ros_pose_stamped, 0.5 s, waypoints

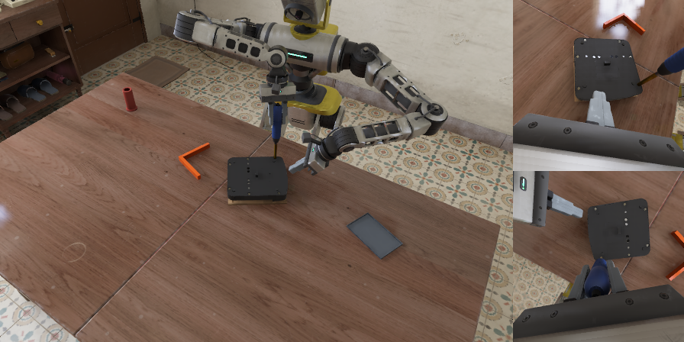R 324 19 971, 23 14 -96, 52 -85 0, 30. L 424 120 876, 12 -66 -74, -99 -17 0, 0. Base. Camera 1298 362 1748, -66 -28 -70, -40 92 1
right_pose: {position: {x: 0.3238, y: 0.0193, z: 0.9711}, orientation: {x: -0.953, y: -0.270, z: -0.130, w: 0.037}}
right_gripper: {position: 0.0298}
left_pose: {position: {x: 0.4237, y: 0.1197, z: 0.8758}, orientation: {x: 0.713, y: -0.600, z: 0.278, w: 0.232}}
left_gripper: {position: 0.0000}
base: {forward: 0.0000, left: 0.0000, turn_left: 0.000}

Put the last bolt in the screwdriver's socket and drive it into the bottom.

right_pose: {position: {x: 0.3234, y: 0.0190, z: 0.9686}, orientation: {x: -0.955, y: -0.265, z: -0.125, w: 0.043}}
right_gripper: {position: 0.0001}
left_pose: {position: {x: 0.4240, y: 0.1195, z: 0.8759}, orientation: {x: 0.713, y: -0.600, z: 0.278, w: 0.232}}
base: {forward: -0.0007, left: 0.0000, turn_left: 0.000}
